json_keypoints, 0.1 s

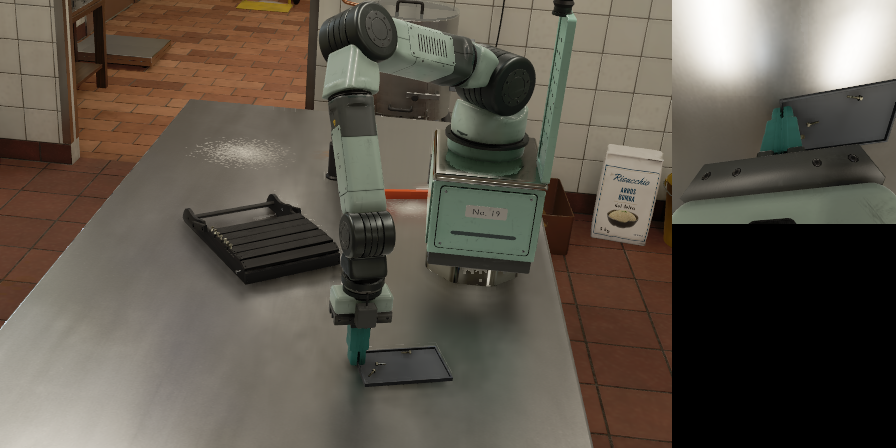R 200 408 15, 0 0 -100, -95 -30 -1, 3. Camera 143 1740 874, 7 -90 -42, -99 -11 6
{"arm": {"points": [199.9, 407.5, 135.1, 211.3, 411.5, 15.2, 189.7, 404.6, 15.1]}}

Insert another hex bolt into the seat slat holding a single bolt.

{"arm": {"points": [198.9, 389.5, 135.7, 209.1, 391.3, 15.7, 189.0, 387.6, 15.6]}}
